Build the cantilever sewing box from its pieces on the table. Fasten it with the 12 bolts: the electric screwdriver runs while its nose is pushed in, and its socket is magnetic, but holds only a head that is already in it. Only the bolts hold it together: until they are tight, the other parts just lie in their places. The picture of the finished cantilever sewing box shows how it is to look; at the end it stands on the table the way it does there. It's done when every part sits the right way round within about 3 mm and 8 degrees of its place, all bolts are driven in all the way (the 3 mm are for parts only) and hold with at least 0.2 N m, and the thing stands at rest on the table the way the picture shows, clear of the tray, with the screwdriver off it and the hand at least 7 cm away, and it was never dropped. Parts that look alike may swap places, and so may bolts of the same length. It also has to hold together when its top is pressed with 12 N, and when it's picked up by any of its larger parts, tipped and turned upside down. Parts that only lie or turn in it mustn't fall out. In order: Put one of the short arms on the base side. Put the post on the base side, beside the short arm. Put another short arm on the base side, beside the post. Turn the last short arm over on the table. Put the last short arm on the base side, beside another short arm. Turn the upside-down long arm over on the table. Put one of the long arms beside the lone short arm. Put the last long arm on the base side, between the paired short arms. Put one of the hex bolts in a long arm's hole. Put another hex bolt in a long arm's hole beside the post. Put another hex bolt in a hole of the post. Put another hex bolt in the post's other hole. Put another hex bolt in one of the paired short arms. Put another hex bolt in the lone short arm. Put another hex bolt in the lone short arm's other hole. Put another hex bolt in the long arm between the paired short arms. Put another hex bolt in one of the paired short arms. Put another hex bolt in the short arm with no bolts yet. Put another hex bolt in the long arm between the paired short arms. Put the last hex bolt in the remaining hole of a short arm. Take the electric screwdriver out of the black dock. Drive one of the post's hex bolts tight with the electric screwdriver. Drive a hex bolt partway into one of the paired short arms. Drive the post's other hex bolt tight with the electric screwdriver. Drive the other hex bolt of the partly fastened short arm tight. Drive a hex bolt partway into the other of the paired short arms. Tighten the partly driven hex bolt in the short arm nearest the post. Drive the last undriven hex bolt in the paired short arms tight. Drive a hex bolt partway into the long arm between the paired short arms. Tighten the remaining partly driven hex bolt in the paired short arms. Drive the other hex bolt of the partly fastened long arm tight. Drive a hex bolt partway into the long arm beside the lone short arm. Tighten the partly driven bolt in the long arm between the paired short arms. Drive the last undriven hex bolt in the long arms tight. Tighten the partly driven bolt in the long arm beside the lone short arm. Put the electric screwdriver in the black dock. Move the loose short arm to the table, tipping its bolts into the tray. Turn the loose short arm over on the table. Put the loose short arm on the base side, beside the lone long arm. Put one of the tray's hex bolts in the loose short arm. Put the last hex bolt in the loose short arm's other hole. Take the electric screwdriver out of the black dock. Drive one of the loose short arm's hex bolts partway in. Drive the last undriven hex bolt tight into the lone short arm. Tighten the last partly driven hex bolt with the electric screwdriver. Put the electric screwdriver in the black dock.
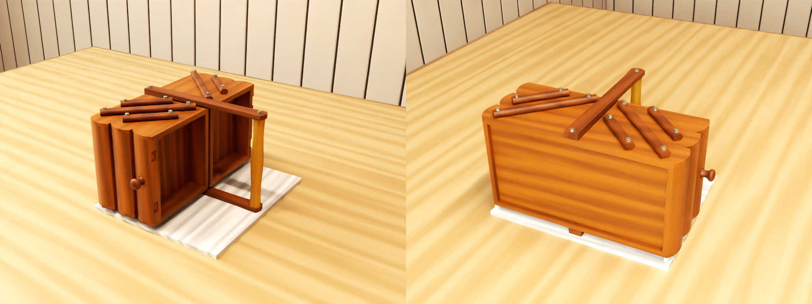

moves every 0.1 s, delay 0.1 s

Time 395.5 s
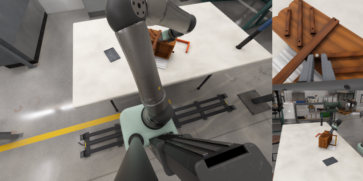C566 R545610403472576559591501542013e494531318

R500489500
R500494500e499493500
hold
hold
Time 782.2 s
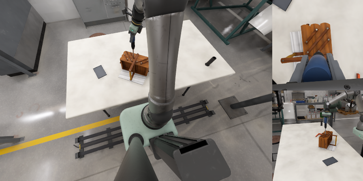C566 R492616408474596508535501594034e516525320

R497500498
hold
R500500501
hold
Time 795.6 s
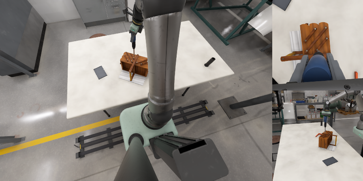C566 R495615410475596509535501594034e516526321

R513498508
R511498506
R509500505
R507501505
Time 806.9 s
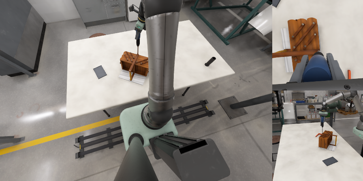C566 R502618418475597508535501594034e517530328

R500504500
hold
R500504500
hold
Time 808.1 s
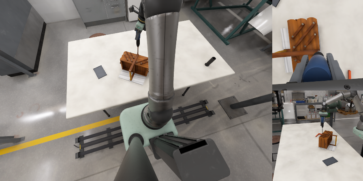C566 R502618418475596508535501594034e517530328

hold
R500505501
hold
hold
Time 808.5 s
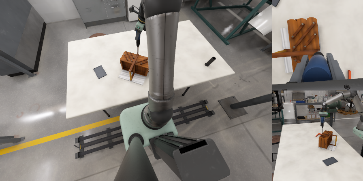C566 R502619418475596508535501594034e517530328

hold
hold
hold
R500505500
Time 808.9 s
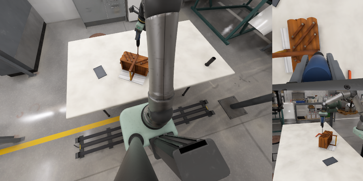C566 R502619418475596508535501594034e517530328

hold
hold
hold
hold
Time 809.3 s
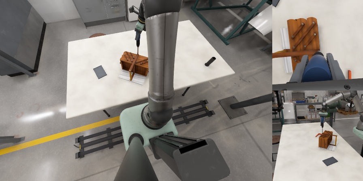C566 R502619418475596508535501594034e517530328

hold
hold
R500505501
hold
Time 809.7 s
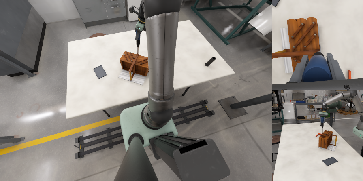C566 R502619418475596508535501594034e517531328

hold
hold
R500505500
hold
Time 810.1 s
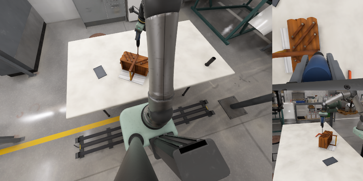C566 R502619418475596508535501594034e517531329

hold
hold
hold
hold
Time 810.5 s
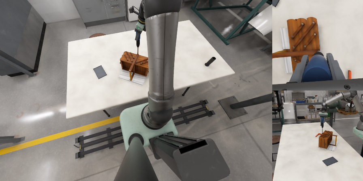C566 R502619418475596508535501594034e517531328

hold
hold
R500505501
hold
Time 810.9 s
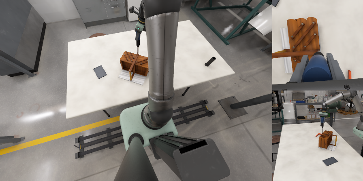C566 R502619418475596508535501594034e517531329

hold
hold
hold
hold
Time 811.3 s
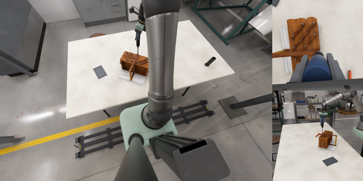C566 R502619418475596508534501594034e517531329

hold
R500505500
hold
hold
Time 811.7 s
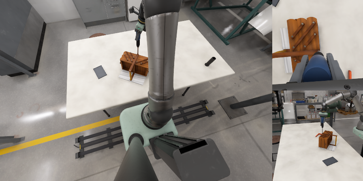C566 R502620418475596508535501594034e517531329

hold
hold
hold
hold
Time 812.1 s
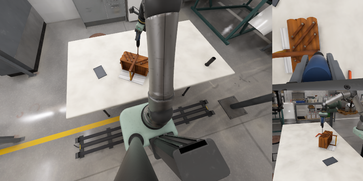C566 R502620418475596508535501594034e517531329

Re493502500
hold
hold
hold
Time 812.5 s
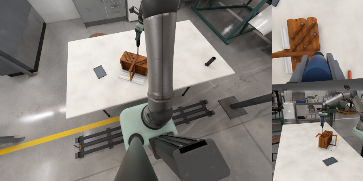C566 R502619418475596508535501594034e515531328

hold
hold
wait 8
R500501501
R500495500
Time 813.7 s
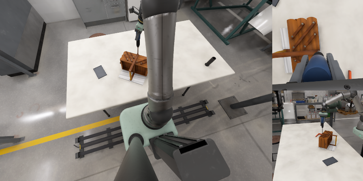C566 R502619418475596508535501594034e515531328

R500491500
R501489500501497500500
R500488500501493500500
R499494499500488500500
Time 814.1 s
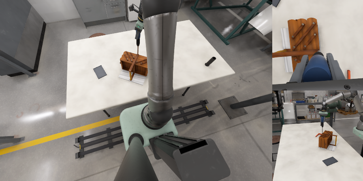C566 R502615418475596508530500595034e516530327

R497497500499484500500
R496497501500481500500
R495497501500479500500
R494497500500479500500
